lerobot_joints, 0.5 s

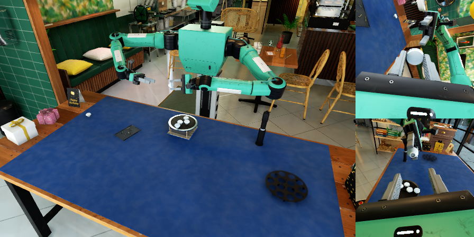R joints 89 75 -108 115 -4 49 -124, 472 -205 333, -1 99 -13, 95 5 31, 57. L joints 70 42 -84 122 -73 17 31, 461 -62 331, 2 -97 -23, -41 -21 89, 36. Torso joints 682. Base. Camera 1598 478 915, -76 -34 -55, -40 91 0
{"right_j1.pos": 88.8, "right_j2.pos": 74.6, "right_j3.pos": -107.8, "right_j4.pos": 115.0, "right_j5.pos": -3.6, "right_j6.pos": 48.5, "right_j7.pos": -124.2, "right_grip.pos": 51, "left_j1.pos": 69.7, "left_j2.pos": 41.7, "left_j3.pos": -83.9, "left_j4.pos": 121.7, "left_j5.pos": -73.3, "left_j6.pos": 17.4, "left_j7.pos": 30.8, "left_grip.pos": 32, "t1.pos": 682.1, "forward.pos": 0.0, "left.pos": 0.0, "turn_left.pos": 0.0}

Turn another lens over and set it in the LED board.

{"right_j1.pos": 93.4, "right_j2.pos": 79.2, "right_j3.pos": -110.7, "right_j4.pos": 106.2, "right_j5.pos": -21.6, "right_j6.pos": 58.9, "right_j7.pos": -111.4, "right_grip.pos": 47, "left_j1.pos": 77.3, "left_j2.pos": 45.4, "left_j3.pos": -90.0, "left_j4.pos": 124.8, "left_j5.pos": -88.8, "left_j6.pos": 32.6, "left_j7.pos": 41.6, "left_grip.pos": 23, "t1.pos": 681.5, "forward.pos": 0.0, "left.pos": 0.0, "turn_left.pos": 0.0}
